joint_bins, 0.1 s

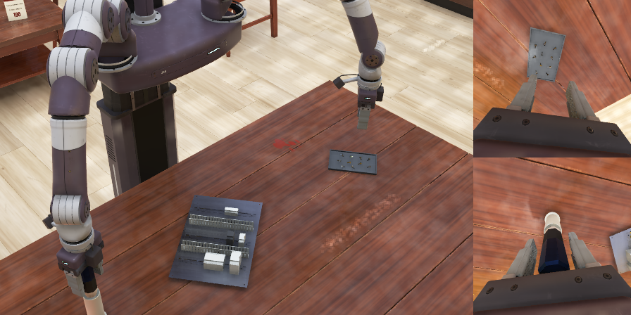R joints 44 63 26 61 0 31 -66, 396 -516 152, -1 1 -100, -37 93 1, 58. L joints 33 53 38 64 0 25 6, 423 423 152, 0 0 -100, -62 78 0, 53. Torso joints 887. Base. Camera 1250 -855 1218, -57 52 -64, 67 74 1

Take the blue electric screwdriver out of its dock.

128 131 127 126 128 128 128 156 128 128 128 128 128 128 128 144 128 128 128 128
